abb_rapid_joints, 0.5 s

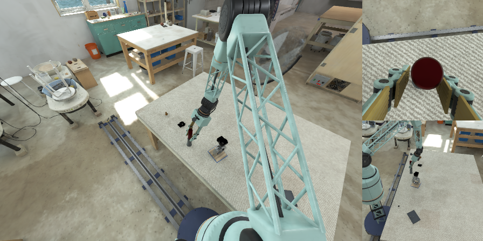R joints -14 59 112 48 27 -164, 626 271 139, -25 29 -93, 75 66 1, 52. Torso joints 349. Base. Head 12 50. Camera 55 226 1014, 63 13 -77, 21 -98 0
MoveAbsJ [-14.3,59.4,111.5,47.9,27.4,-163.6], vmax, fine, tool0;
g_MoveTo 52.0;
Set_torso [349.3];
Set_base [0.0,0.0,0.0];
Set_head [12.0,50.1];

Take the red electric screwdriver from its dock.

g_MoveTo 47.9;
